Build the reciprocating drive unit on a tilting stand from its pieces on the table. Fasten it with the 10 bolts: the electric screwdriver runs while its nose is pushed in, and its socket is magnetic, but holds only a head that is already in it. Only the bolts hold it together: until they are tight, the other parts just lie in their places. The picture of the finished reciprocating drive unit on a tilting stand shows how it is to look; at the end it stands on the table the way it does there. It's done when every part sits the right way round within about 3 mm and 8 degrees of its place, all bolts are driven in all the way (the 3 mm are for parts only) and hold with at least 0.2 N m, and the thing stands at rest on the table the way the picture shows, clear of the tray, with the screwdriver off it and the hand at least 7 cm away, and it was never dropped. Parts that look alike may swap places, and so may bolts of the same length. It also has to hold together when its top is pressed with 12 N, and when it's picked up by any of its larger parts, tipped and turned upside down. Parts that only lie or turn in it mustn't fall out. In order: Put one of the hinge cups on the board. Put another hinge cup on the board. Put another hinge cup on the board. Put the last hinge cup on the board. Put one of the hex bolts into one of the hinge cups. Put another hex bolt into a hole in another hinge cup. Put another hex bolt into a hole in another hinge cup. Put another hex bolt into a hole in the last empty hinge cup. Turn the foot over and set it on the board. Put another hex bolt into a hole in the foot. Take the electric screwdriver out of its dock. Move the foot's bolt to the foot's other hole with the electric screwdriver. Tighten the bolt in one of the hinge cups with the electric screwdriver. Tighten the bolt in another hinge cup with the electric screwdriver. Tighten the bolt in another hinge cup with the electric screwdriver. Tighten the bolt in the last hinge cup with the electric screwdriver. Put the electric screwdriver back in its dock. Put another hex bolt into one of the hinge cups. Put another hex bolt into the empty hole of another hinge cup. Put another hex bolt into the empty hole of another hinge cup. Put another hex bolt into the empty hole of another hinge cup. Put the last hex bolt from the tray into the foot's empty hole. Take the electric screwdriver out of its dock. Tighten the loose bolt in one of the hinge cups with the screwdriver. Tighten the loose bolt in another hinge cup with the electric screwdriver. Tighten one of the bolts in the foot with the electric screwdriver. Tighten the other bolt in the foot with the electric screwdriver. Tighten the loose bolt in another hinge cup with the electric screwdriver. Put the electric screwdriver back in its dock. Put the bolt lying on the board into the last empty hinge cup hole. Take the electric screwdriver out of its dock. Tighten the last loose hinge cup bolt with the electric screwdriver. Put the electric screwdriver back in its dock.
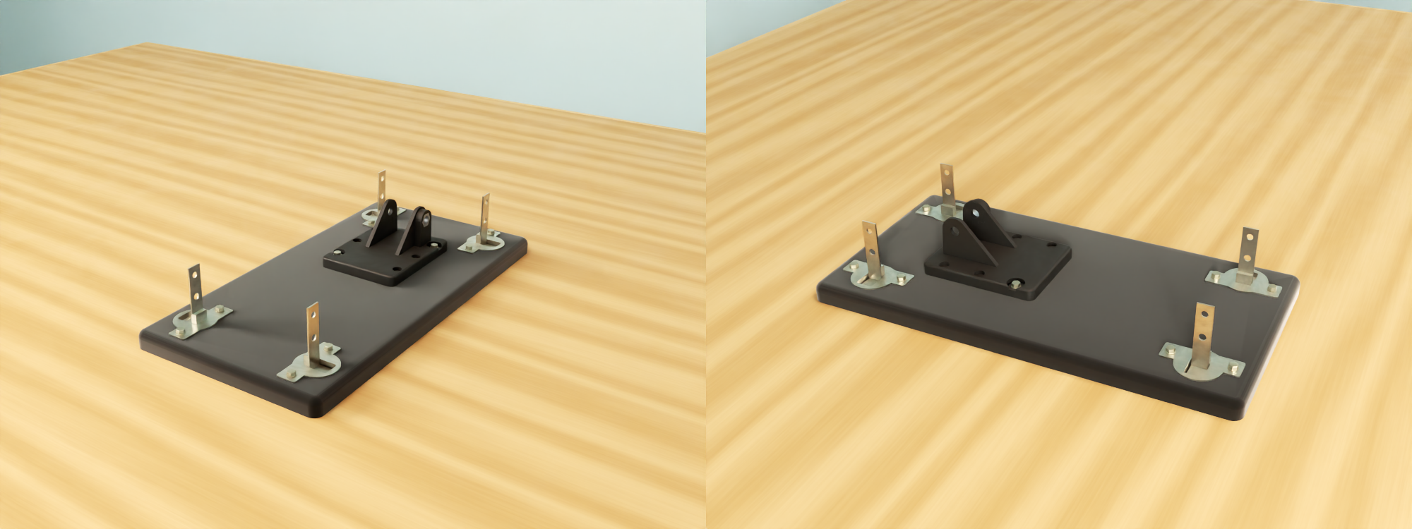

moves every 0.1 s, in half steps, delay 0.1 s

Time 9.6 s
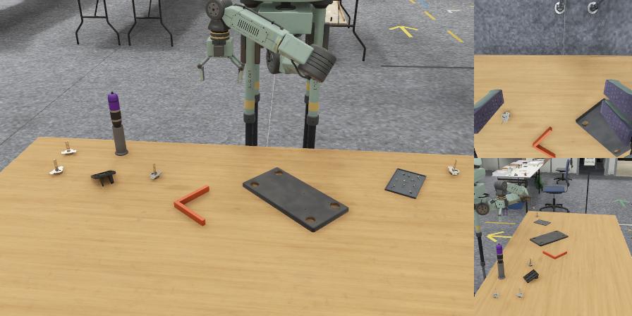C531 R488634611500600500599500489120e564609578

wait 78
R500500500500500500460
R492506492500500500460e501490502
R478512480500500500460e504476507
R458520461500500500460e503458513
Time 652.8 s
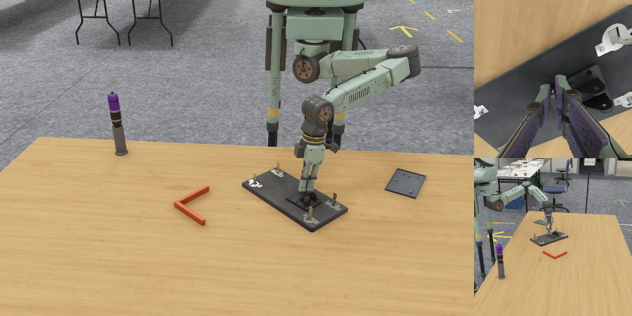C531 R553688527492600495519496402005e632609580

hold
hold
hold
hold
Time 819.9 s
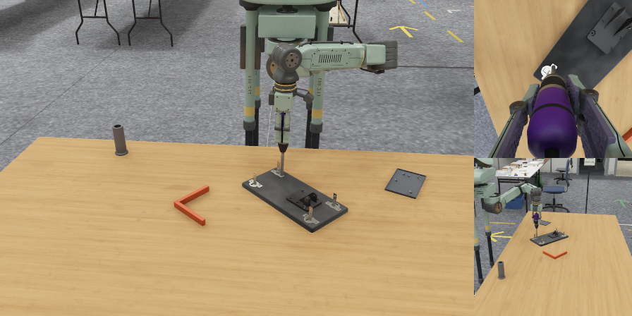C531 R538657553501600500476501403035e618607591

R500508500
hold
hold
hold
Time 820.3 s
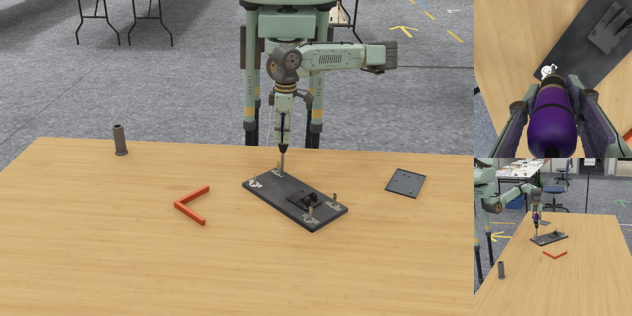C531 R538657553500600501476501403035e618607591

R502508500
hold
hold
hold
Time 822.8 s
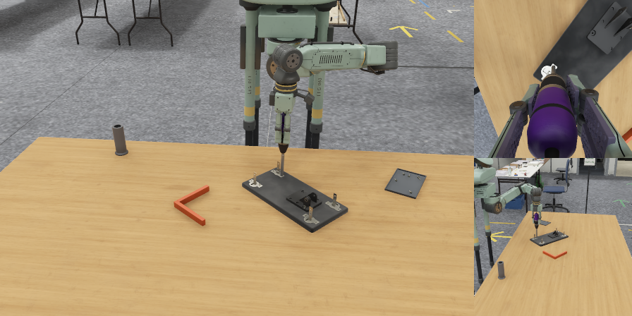C531 R538657553500600500476500403035e619608592

hold
hold
hold
hold
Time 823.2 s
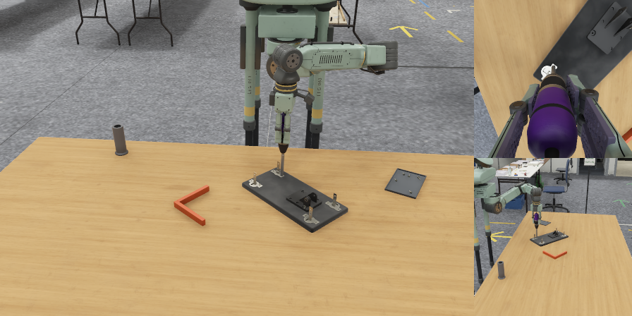C531 R538657553500600500476500403035e619608592

hold
hold
hold
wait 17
R504500499501500502500
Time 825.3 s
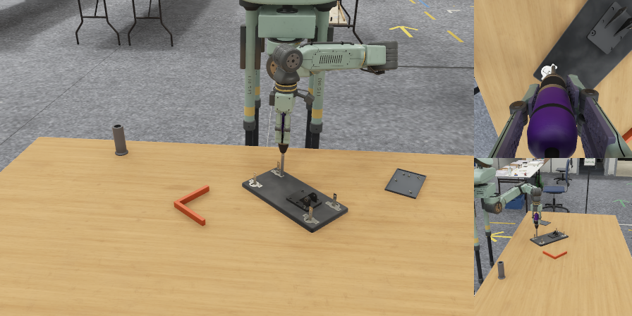C531 R538657553500600500476500403035e619608592

R511494497502500507500
R527494490506500516500
R541498485510500527500e537554544
R549502483512500534500
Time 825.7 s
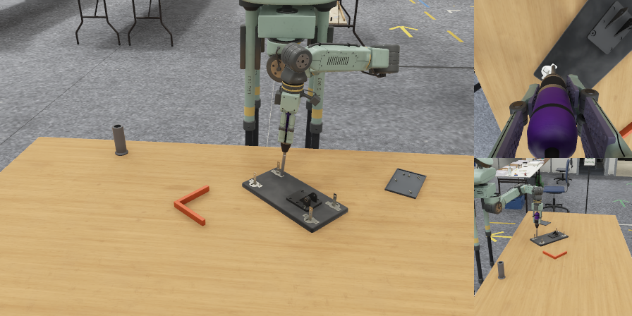C531 R544657551485599507476503403035e624615597

R549506485513500532500
R547510485512500534500e525568539
R543512484512500534500
R534510488509500529500
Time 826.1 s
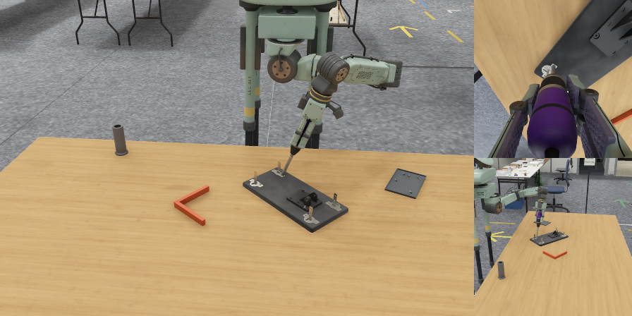C531 R552659548465592515474506403035e629629605

R525508490507500520500
R512500495503500511500
R503494497
hold
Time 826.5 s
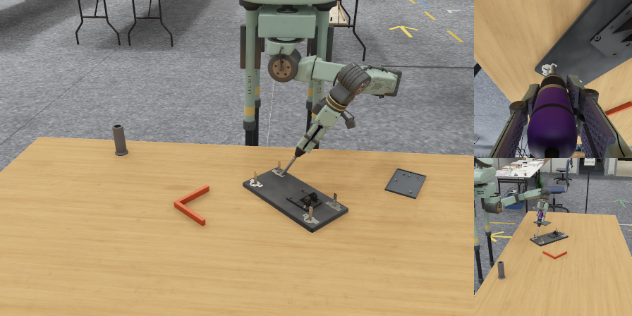C531 R555659546456588518474506404035e630635607

hold
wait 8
R500496500
R500490500e502490500
R498484500
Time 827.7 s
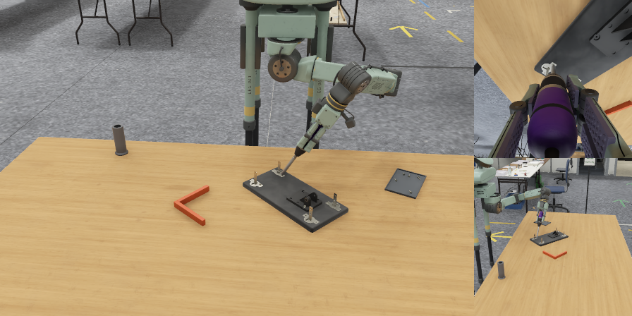C531 R555659546456588518474506404035e630634607

R488478499499500496500
R474470496498500491500
R454476493494500484500
R439480489491500479500e475442453
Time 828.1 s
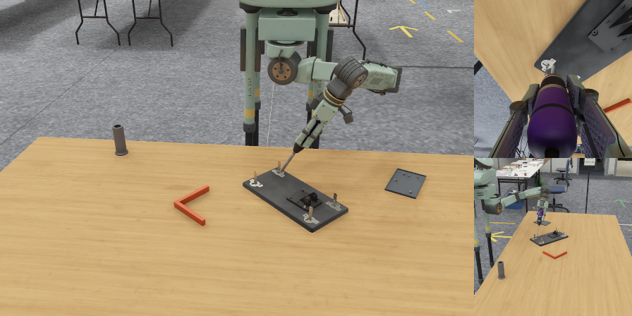C531 R552655545460590517474507404035e628628602

R429484487490500475500
R426486484490500475500
R424488481490500475500e446434433
R424486481490500475500
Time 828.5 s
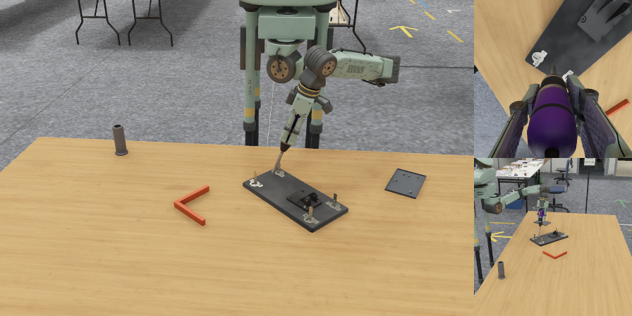C531 R535652542479597510475504403035e618615589

R426488482490500475500
R428494482490500475500e425442438
R440494485491500479500
R452492492492500484500
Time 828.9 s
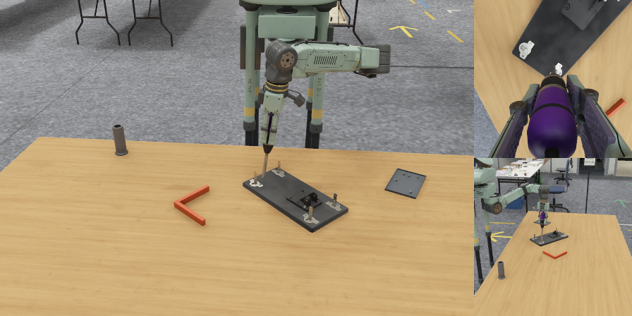C531 R522651539495600504475502403035e604603577

R472496497496500491500
R488500497
hold
R500498500
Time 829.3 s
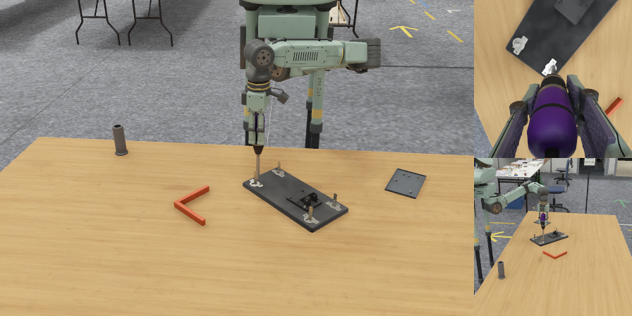C531 R517650538501600501475501403035e599601574

R500496502498500500500
hold
hold
hold
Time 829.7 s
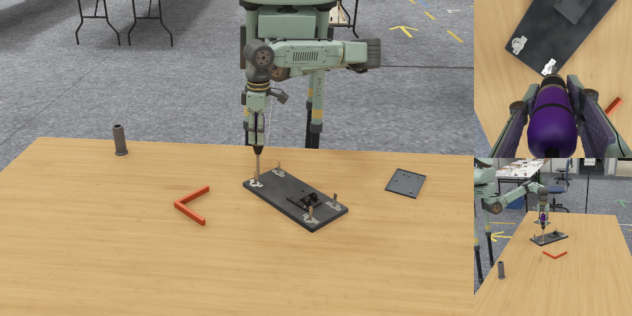C531 R517650538501600500475500403035e599600574

hold
hold
R500498500
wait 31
R506502499
R513506499
R515510499
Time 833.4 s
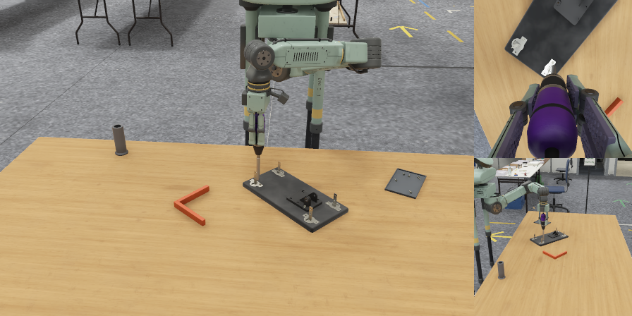C531 R518651538501600500475500403035e600601574

R510512500
R504510501
R501508502e501498502
R500504502
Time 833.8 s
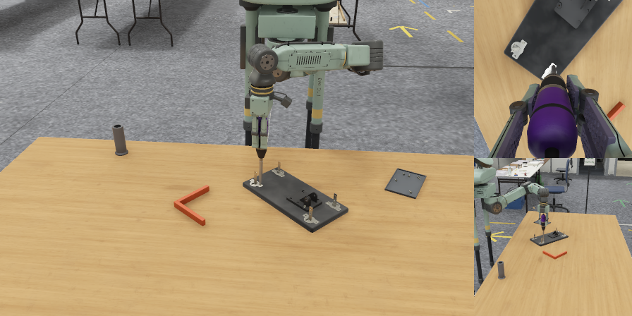C531 R519654538501600500475501403035e601602575

R500504500
hold
hold
hold
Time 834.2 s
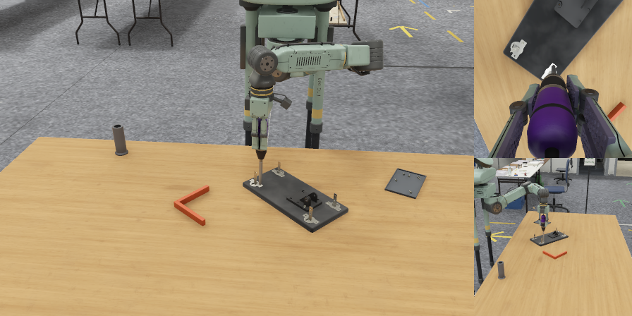C531 R519654538501600500475501403035e601602575

hold
hold
hold
hold
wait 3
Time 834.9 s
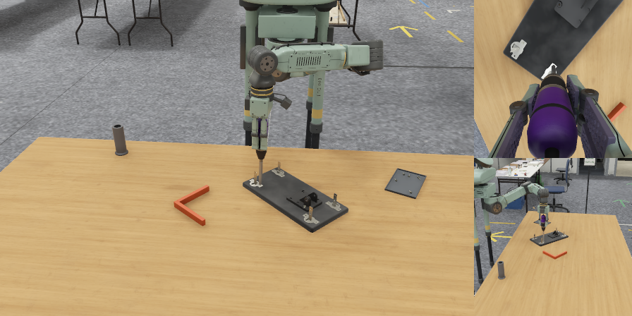C531 R519654538501600500475500403035e601602575

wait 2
R501496502
hold
R500498502
R498502500
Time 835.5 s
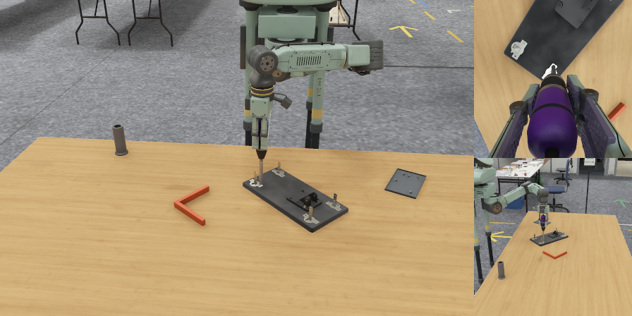C531 R520654539501600500475500403035e601602575

hold
R500504500
R500508500
R502510500
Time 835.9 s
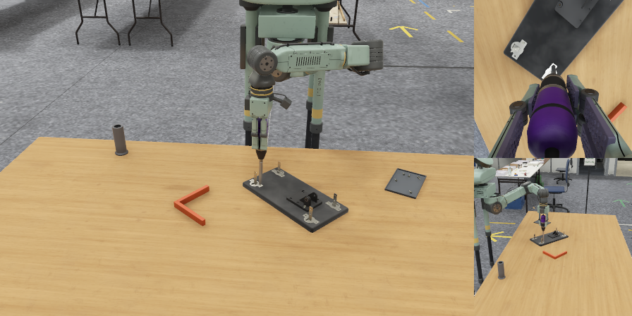C531 R519655538501600500475500403035e601602575

R500510500
R500510500
hold
hold
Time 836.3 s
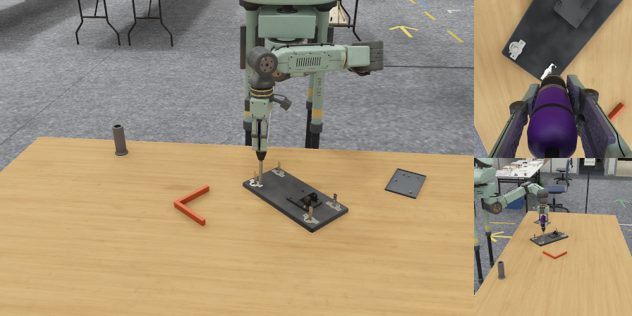C531 R519655539499600500475500403035e602603575

hold
hold
hold
hold
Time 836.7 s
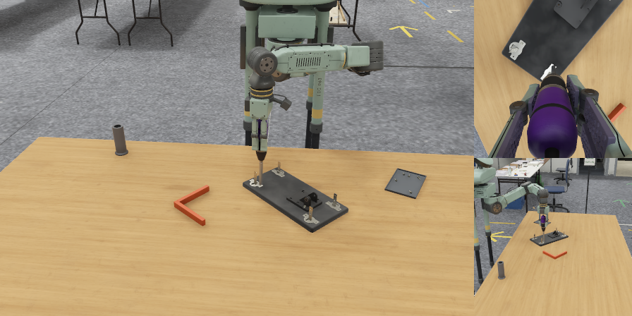C531 R519655538500600499475499403035e602603575

R502504500
R502500499
R500500500
hold
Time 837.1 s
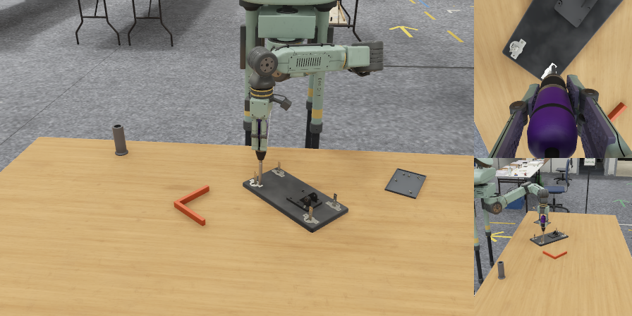C531 R519655538500600500475500403035e602603575

hold
R500498500
hold
hold
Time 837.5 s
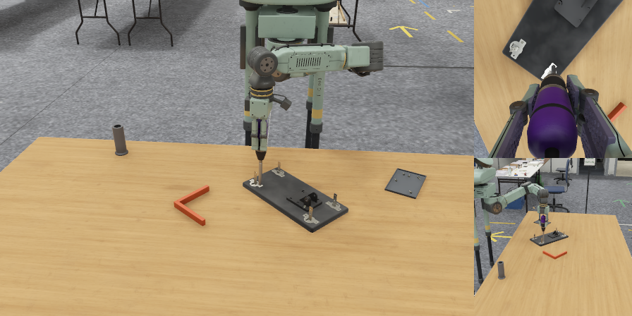C531 R519655538500600500475500403035e601603575

hold
hold
hold
hold
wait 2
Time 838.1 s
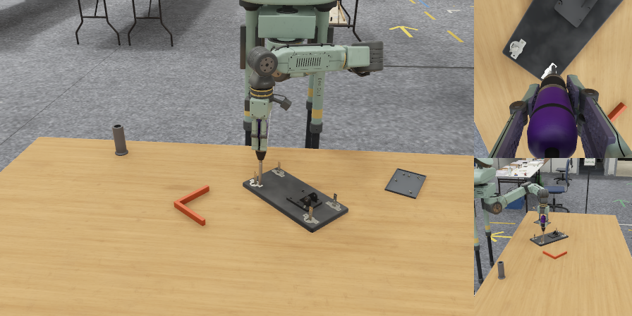C531 R519655538500600500475500403035e601603575

hold
R500502500
R500506500
R500510500
R500510500
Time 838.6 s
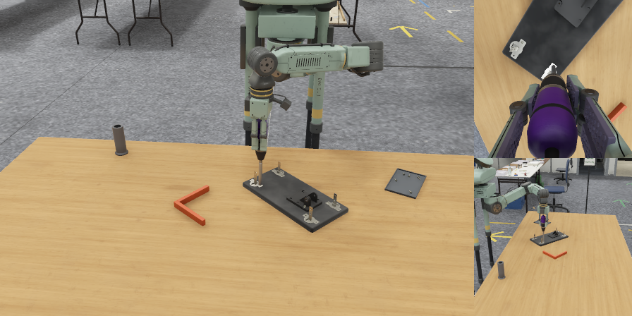C531 R519656538500600500475500403035e601603575

R500510500
hold
hold
R498508500
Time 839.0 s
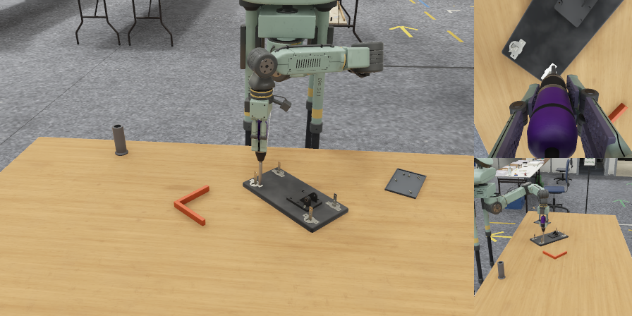C531 R519656538500600500476500403035e601604575

hold
hold
hold
hold
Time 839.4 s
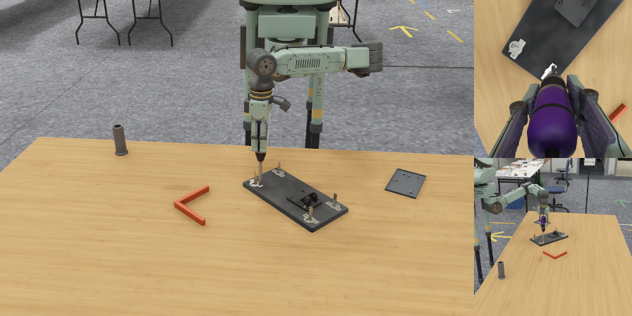C531 R519656538501600500476500403035e601604574

hold
R500508500
hold
R500508500
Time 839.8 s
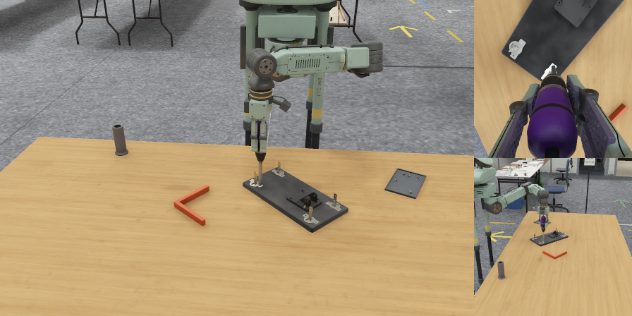C531 R519657538501600500476500403035e601604574

R500508500
hold
R500508500
hold
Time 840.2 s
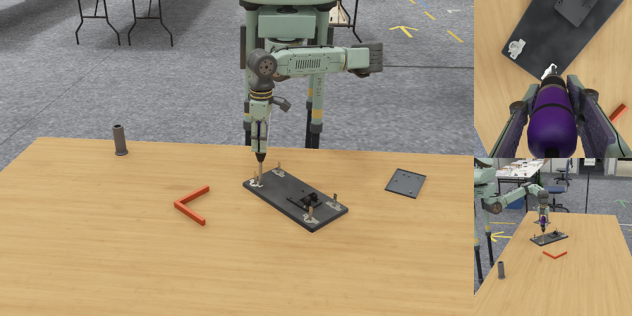C531 R519657538501600500476500403035e601604574

hold
hold
hold
hold
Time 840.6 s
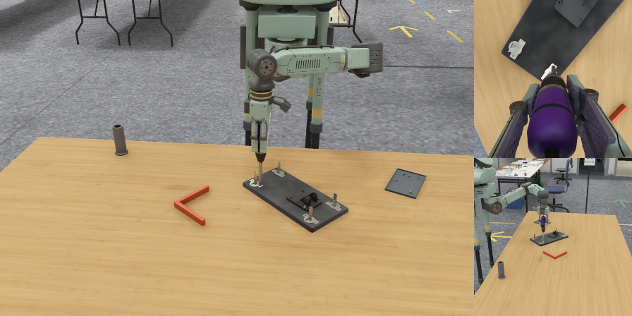C531 R519657538501600500476500403035e601604574

R500508500
hold
R500508498
hold
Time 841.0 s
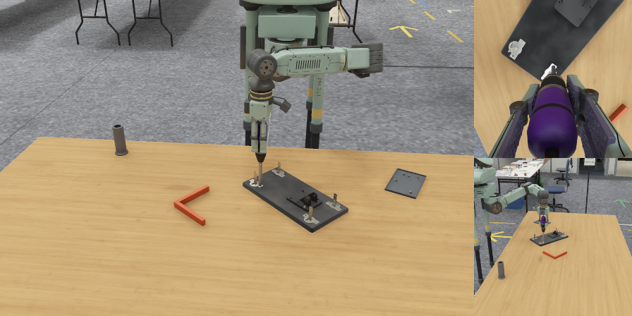C531 R519657538501600500476500403035e601604574

hold
hold
hold
hold
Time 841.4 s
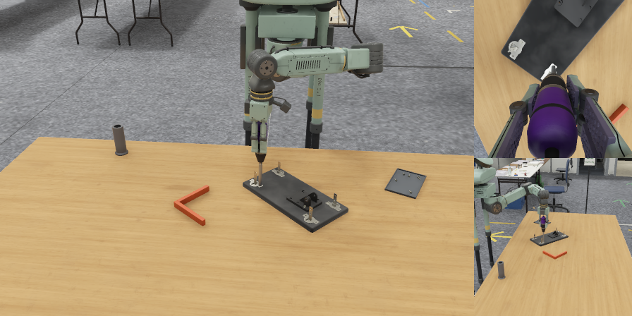C531 R519657538501600501476501403035e601604574

hold
hold
hold
hold
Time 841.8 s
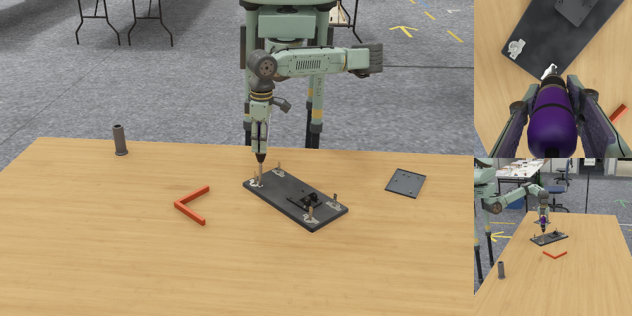C531 R519657538501600501476501403035e601604574

hold
hold
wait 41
R501506502
R503502503498500501500
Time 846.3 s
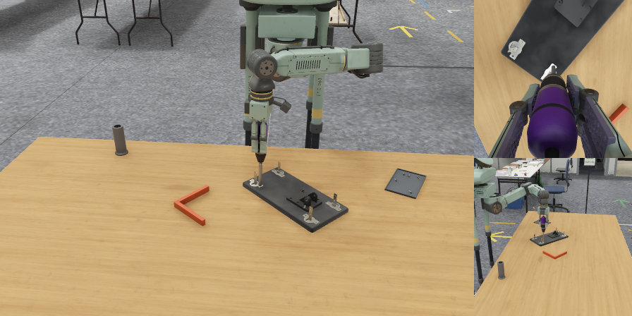C531 R519657538500600500476500403035e601604574

R509496506496500507500e522500520
R521496514490500516500
R533500525484500525500
R540506528480500530500
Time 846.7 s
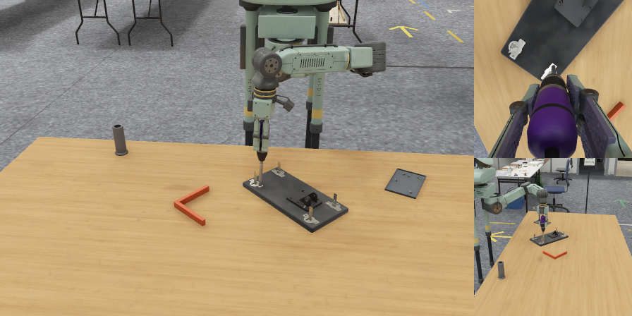C531 R522656540493600495476493403035e611607582

R542510529480500532500
R541512527480500532500e578578602
R539514524480500530500
R531512518486502525500
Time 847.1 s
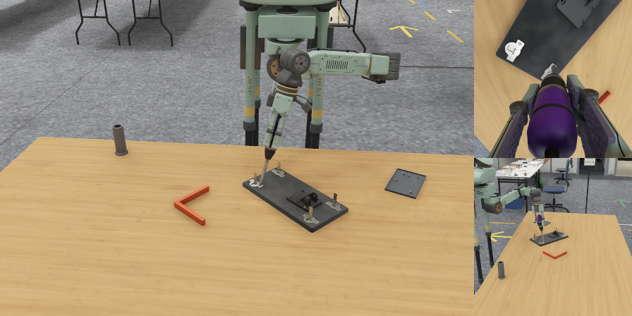C531 R532659546468592478481471406035e628624603

R521508514489502518500
R512500509494500509500
R503492505
R501490502
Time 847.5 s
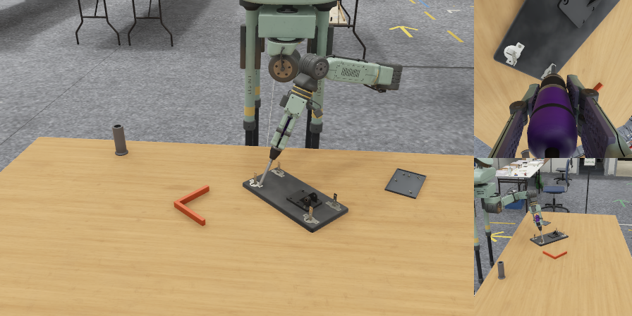C531 R535660548460588474483465408035e632631612

hold
hold
hold
hold
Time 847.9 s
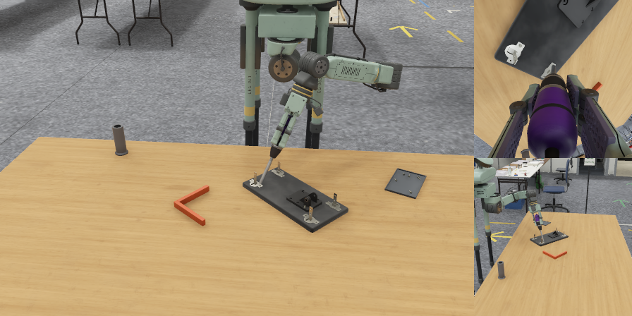C531 R535659548460588474483465408035e632631612

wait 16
R500492500
R500482500
R500466500e499478498
R496452499
R489446503
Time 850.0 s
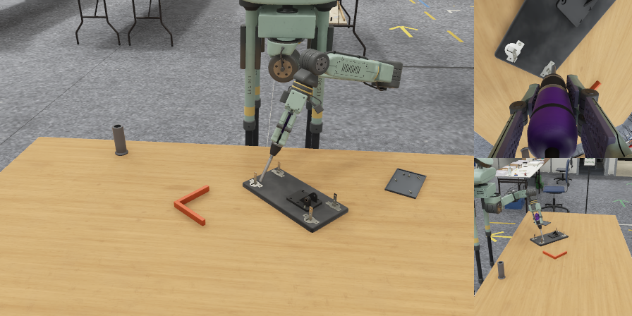C531 R535654549461588474483465408035e631627611

R475448508502500499500e486452472
R448462518506500493500
R422472526507500489500e456418427
R405482534508502485500
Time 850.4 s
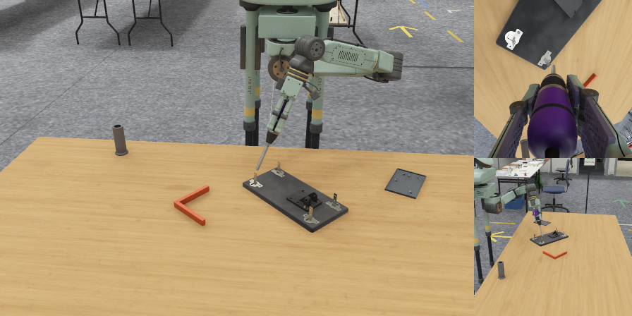C531 R525645552465591477482469407035e626615601

R400482539510502486500e426410414
R398482539509500488500
R396480538509500488500e397438407
R394482538510500486500e384464401
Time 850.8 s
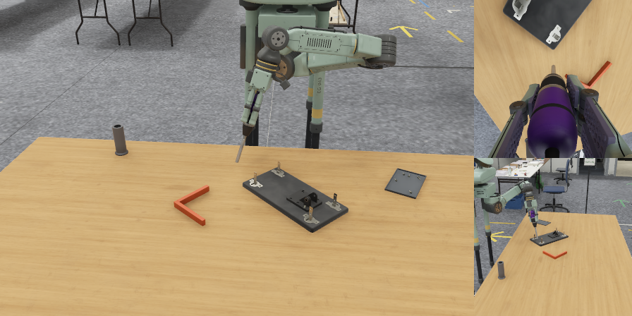C531 R507642559473595482479476405035e608598583

R394484538510500486500e373484399
R396484536510500486500e366498407
R400482537509500488500e364494425
R400482539509500488500e360498441
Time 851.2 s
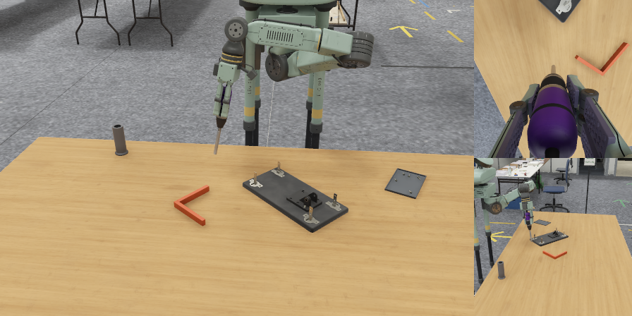C531 R485639567484598489477486404035e581596565

R397482541509500488500e357494454
R395484542510500486500
R398486539510500486500
R398484537509500490500
